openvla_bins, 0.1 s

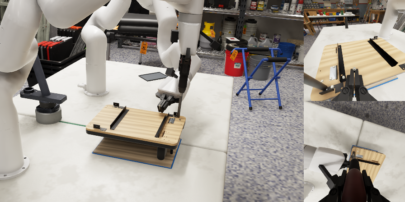R 110 -118 1077, -8 92 37, 1 38 -93, 34. L 41 16 1164, -48 67 -57, -86 -25 44, 2. Camera 610, 5 -91 -40

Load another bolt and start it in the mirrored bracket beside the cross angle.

128 128 128 128 128 128 0 128 128 128 128 128 128 0
